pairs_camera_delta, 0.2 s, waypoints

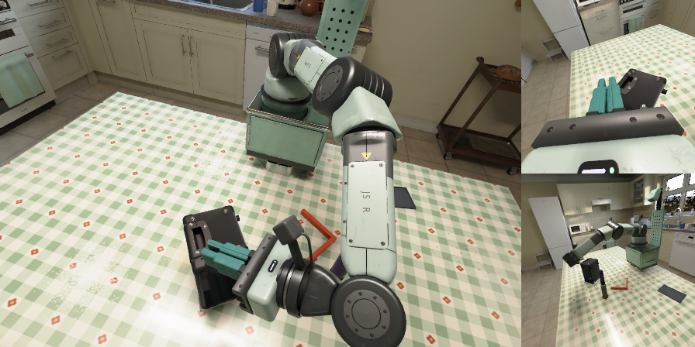R -72 124 397, -86 -14 49, 47 -58 66, 6. Camera 651, 9 -71 -70

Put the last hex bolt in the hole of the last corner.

position x=-28 y=+15 z=+11 rotation rx=+1.8 ry=-2.1 rz=+0.9 grip=-6
